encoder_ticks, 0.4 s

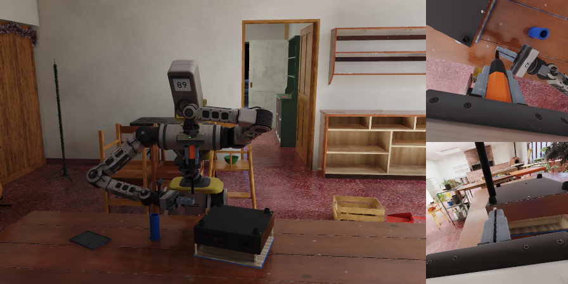R joints 29 49 -74 122 -14 12 -126, 300 34 133, 17 98 0, 98 -17 1, 2. L joints 115 24 -83 116 -62 96 95, 300 41 311, 0 1 -100, 2 -100 -1, 27. Torso joints 370. Base. Camera 1741 262 702, -97 -9 -21, -9 100 -1
2381,2607,1202,3439,1892,2180,609,2,3357,2324,1104,3364,1343,3135,3131,27,370,0,0,2048

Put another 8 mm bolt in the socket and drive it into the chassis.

2380,2608,1203,3439,1892,2180,609,0,3360,2321,1108,3373,1350,3132,3145,8,370,0,0,2048
